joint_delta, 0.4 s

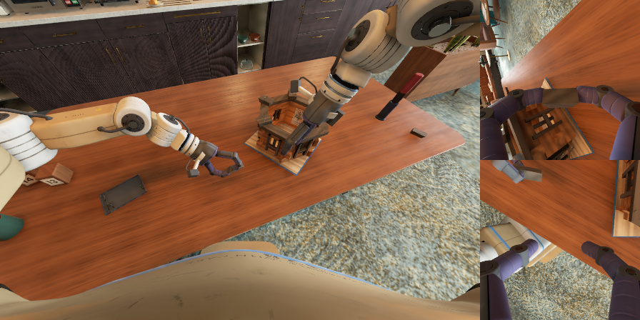R joints 124 29 -112 108 -58 31 -139, 368 -137 257, -6 30 -95, 69 -67 -26, 51, tips 0 -34 146, 0 33 147. L joints 76 32 -90 97 -43 17 60, 359 18 136, -15 -76 -63, 2 64 -77, 28, tips 0 23 129, 0 -22 130. Torso joints 485. Base. Head 0 55. Camera 95 0 583, 57 0 -82, 0 -100 0

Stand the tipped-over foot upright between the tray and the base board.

R442404515384558600371504t500498500i500502500 L554487437473530614230485t500493497i500512495 T499 B500500500 E500500
